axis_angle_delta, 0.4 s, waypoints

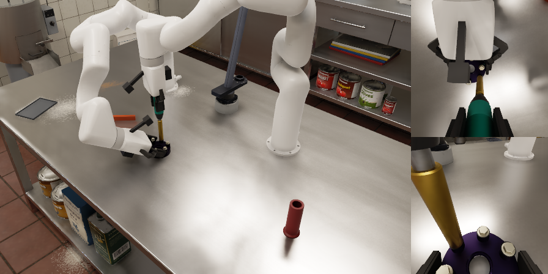R 404 13 23, -80 30 -52, 35 94 0, 83. L 372 -2 190, -3 2 -100, -34 -94 -1, 32. Camera 1080 887 861, -59 -55 -59, -68 73 0

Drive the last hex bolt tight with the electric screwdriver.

right position: -0.1 0.1 -0.2; rotation: 0.76 -0.57 0.31 0.1; gripper: 7.9
left position: 0.1 -0.1 0.3; rotation: 0.55 0.84 0.04 0.5; gripper: 0.0
